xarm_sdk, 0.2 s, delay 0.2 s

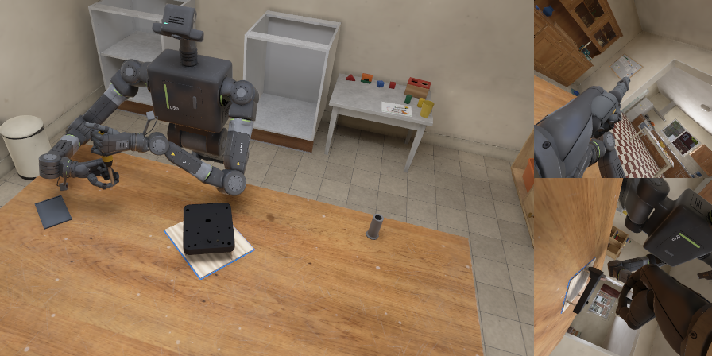R 428 -115 161, 31 93 -20, -95 32 -1, 0, tips 18 40 107, 19 52 108, 7 45 62, -10 43 56, -22 42 51. L 418 -178 369, -8 -99 12, -98 6 -19, 0, tips 66 -95 79, 21 -34 65, 6 -30 59, -11 -27 54, -29 -43 71. Base. Camera 1317 624 1126, -75 -17 -65, -27 96 7
right.set_servo_cartesian([427.9, -114.7, 160.9, -178.3, 78.5, -106.7])
right.set_gripper_position(0)
right.move_thumb(17.6, 39.8, 106.9)
right.move_index(19.0, 51.5, 108.3)
right.move_middle(6.6, 44.6, 62.5)
right.move_ring(-9.9, 42.5, 55.9)
right.move_little(-21.9, 41.6, 50.7)
left.set_servo_cartesian([418.4, -177.7, 369.4, -58.3, -77.2, 144.2])
left.set_gripper_position(0)
left.move_thumb(65.6, -95.1, 79.3)
left.move_index(21.4, -34.2, 64.6)
left.move_middle(5.6, -30.2, 59.0)
left.move_ring(-11.1, -26.8, 53.6)
left.move_little(-28.7, -42.9, 71.4)
base.move(0.0, 0.0, 0.0)

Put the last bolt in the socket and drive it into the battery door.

right.set_servo_cartesian([428.9, -115.4, 162.0, -179.6, 78.6, -102.8])
right.move_thumb(19.1, 54.9, 97.6)
right.move_index(23.1, 35.8, 96.0)
right.move_ring(-10.3, 43.2, 56.3)
right.move_little(-21.6, 41.6, 50.7)
left.set_servo_cartesian([418.9, -177.6, 369.5, -60.6, -77.2, 146.3])
left.set_gripper_position(5)
left.move_thumb(63.9, -95.7, 79.5)
left.move_index(21.5, -34.9, 62.1)
left.move_middle(5.5, -32.7, 57.5)
left.move_ring(-11.4, -28.5, 51.0)
left.move_little(-28.8, -42.7, 69.8)
